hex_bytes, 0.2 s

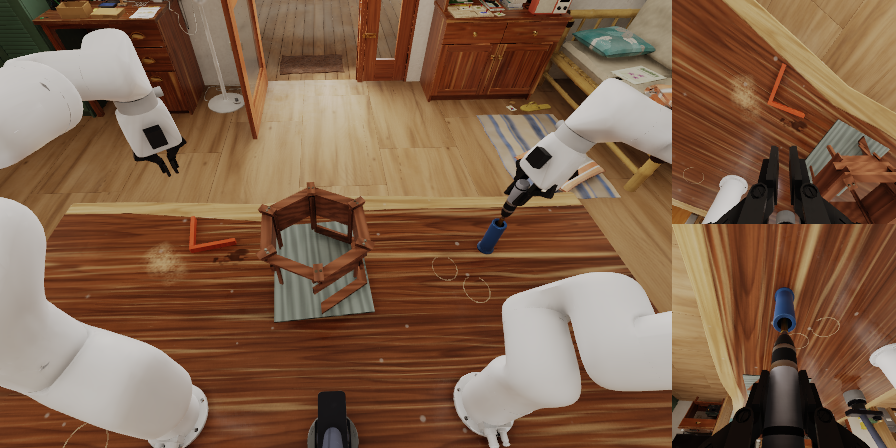R 452 571 576, -35 93 -7, 21 0 -98, 29. L -396 502 601, 0 100 -1, 81 0 59, 11. Camera 804, 0 77 64, 100 0 0

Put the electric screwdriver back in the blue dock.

8557FD8D1800800800FF08017F67FB7E98117FFE05
